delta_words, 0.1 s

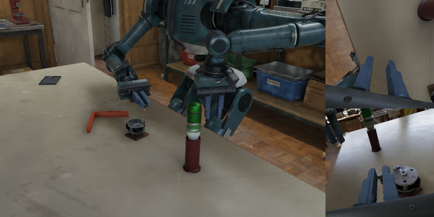R -59 409 991, 42 20 -88, -90 -1 -43, 11. L 149 391 870, 1 100 1, -99 1 -16, 24. Base. Camera 499, 0 40 92, 100 0 0

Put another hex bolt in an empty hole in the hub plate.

R left 9 near 13 tipaway 0 close 3 L right 0 tipaway 0
